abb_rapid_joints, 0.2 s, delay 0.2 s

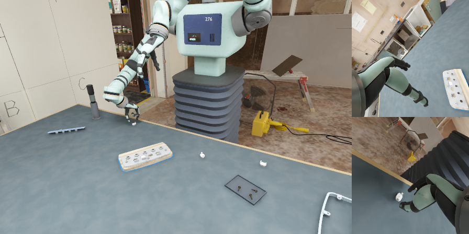R joints 14 40 -27 88 121 -140 -80, 286 -304 39, 0 0 -100, -94 35 0, 20, tips 12 17 105, 13 62 105, 6 37 62. L joints 135 28 -123 105 98 -52 120, 468 -12 370, 0 1 -100, -100 0 0, 81, tips 13 10 103, 18 -89 104, 3 -89 105. Torso joints 345. Base. Camera 1032 449 549, -75 -49 -44, -52 85 -4
T_ROB_R: MoveAbsJ [14.4,39.5,-26.9,87.7,120.8,-139.8,-79.8], vmax, fine, tool0;
T_ROB_R: g_MoveTo 19.8;
T_ROB_R: Set_thumb [12.4,16.8,104.5];
T_ROB_R: Set_index [13.0,61.8,105.4];
T_ROB_R: Set_middle [5.6,36.7,61.8];
T_ROB_L: MoveAbsJ [134.6,27.8,-122.9,105.0,97.7,-52.2,120.3], vmax, fine, tool0;
T_ROB_L: g_MoveTo 80.6;
T_ROB_L: Set_thumb [12.7,10.3,103.3];
T_ROB_L: Set_index [17.8,-89.0,104.3];
T_ROB_L: Set_middle [3.4,-89.5,105.3];
Set_torso [345.1];
Set_base [0.0,0.0,0.0];

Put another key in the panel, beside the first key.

T_ROB_R: MoveAbsJ [14.3,39.3,-26.7,87.2,120.3,-139.7,-80.3], vmax, fine, tool0;
T_ROB_R: g_MoveTo 19.7;
T_ROB_R: Set_thumb [12.6,16.8,104.6];
T_ROB_R: Set_index [12.1,61.7,105.4];
T_ROB_R: Set_middle [5.6,36.7,61.5];
